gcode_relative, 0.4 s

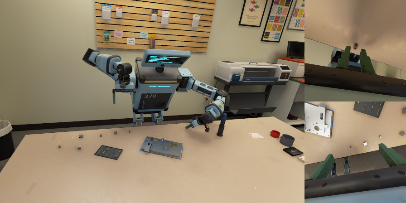R 415 -311 291, 0 0 -100, 0 -100 0, 110. L 354 216 31, -64 -30 -71, 43 -90 0, 24. Base. Camera 1453 -442 731, -88 27 -38, 26 96 7

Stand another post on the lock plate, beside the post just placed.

T2 G91 G1 X-9.9 Y-4.8 Z-11.4
